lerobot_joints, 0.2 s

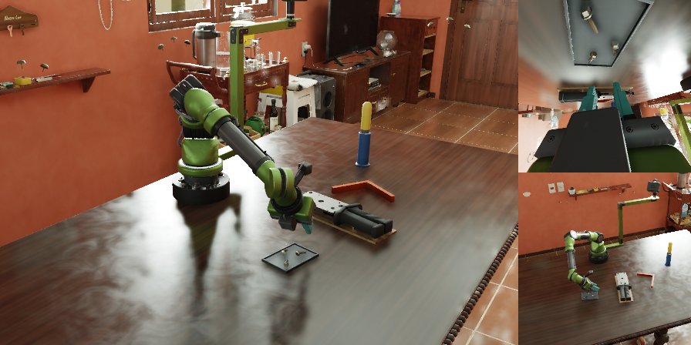R joints 57 59 44 77 -30 94 28, 417 -122 65, -13 66 -74, -98 -22 -2, 32. Camera 1021 -1156 658, -54 76 -36, 82 58 1
{"j1.pos": 56.7, "j2.pos": 58.7, "j3.pos": 44.1, "j4.pos": 77.4, "j5.pos": -30.4, "j6.pos": 94.5, "j7.pos": 28.4, "grip.pos": 34}

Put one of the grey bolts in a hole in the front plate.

{"j1.pos": 56.8, "j2.pos": 56.4, "j3.pos": 38.2, "j4.pos": 80.1, "j5.pos": -19.1, "j6.pos": 87.8, "j7.pos": 30.8, "grip.pos": 34}
